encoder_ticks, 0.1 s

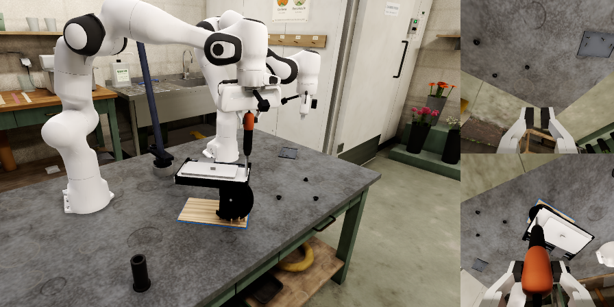R joints 50 12 -11 93 2 74 -121, 541 44 397, 1 0 -100, -34 -94 0, 34. L joints -45 -26 24 148 12 57 4, 434 501 300, 0 0 -100, -57 82 0, 9. Camera 1133 -550 649, -69 60 -41, 65 76 2
2620,2188,1919,3109,2072,2892,669,34,1533,1753,2317,3732,2188,2692,2099,9

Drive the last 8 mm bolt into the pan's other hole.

2619,2188,1920,3111,2073,2889,669,24,1533,1753,2317,3732,2188,2692,2099,9
